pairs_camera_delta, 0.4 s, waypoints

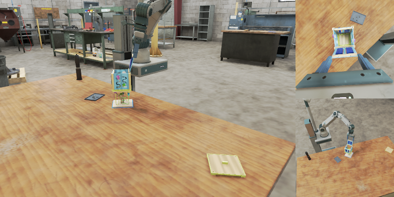R -70 -240 1167, -23 92 33, -9 -36 93, 84. Base. Camera 1231, 0 -94 -35

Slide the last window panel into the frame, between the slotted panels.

position x=-28 y=+1 z=-2 rotation rx=+1.1 ry=+5.2 rz=-14.1 grip=-9 | base forward=+0 left=+0 turn_left=+0.0
